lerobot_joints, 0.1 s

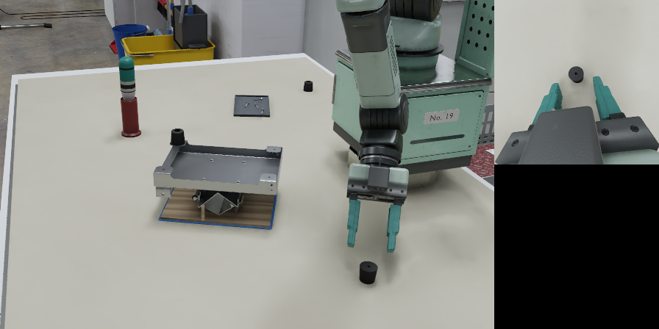R joints -41 61 12 141 -2 -63 -16, 226 308 51, 34 59 -73, 87 -50 0, 52. Camera 674 1009 591, -28 -85 -45, -95 31 2
{"j1.pos": -41.4, "j2.pos": 61.3, "j3.pos": 11.6, "j4.pos": 140.8, "j5.pos": -1.6, "j6.pos": -63.2, "j7.pos": -15.8, "grip.pos": 55}

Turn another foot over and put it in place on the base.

{"j1.pos": -41.3, "j2.pos": 61.2, "j3.pos": 11.6, "j4.pos": 140.8, "j5.pos": -1.6, "j6.pos": -63.1, "j7.pos": -15.7, "grip.pos": 45}
